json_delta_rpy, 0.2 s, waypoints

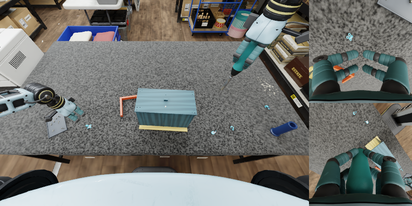R 456 -289 1159, 0 -1 -100, -71 71 0, 8, tips 21 -12 129, 19 13 129, -19 7 128, -19 -8 128. L 414 395 851, 12 -10 -99, 63 78 0, 7, tips 19 12 109, 19 -12 109, -19 -12 109, -19 12 109. Base. Head 0 58. Camera 122 0 1432, 53 0 -85, 0 -100 0

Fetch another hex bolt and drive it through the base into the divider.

{"right": {"position": {"x": -0.2, "y": 0.0, "z": 1.0}, "grip": 0.00, "thumb": {"thumb_x": -3.0, "thumb_y": 21.7, "thumb_z": -12.0}, "index": {"index_x": 0.0, "index_y": -33.2, "index_z": -21.9}, "middle": {"middle_x": 0.0, "middle_y": -28.2, "middle_z": -20.6}, "ring": {"ring_x": 0.0, "ring_y": 28.4, "ring_z": -19.9}}, "left": {"position": {"x": -14.5, "y": 66.4, "z": -13.3}, "rotation": {"roll": 0.5, "pitch": 0.0, "yaw": 11.2}, "thumb": {"thumb_x": 0.0, "thumb_y": 0.1, "thumb_z": 0.0}, "index": {"index_x": 0.0, "index_y": -0.1, "index_z": -0.1}, "middle": {"middle_x": 0.0, "middle_y": -0.1, "middle_z": 0.0}, "ring": {"ring_x": 0.0, "ring_y": 0.1, "ring_z": -0.1}}, "base": {"forward": 0.0, "left": -0.1, "turn_left": 0.0}}
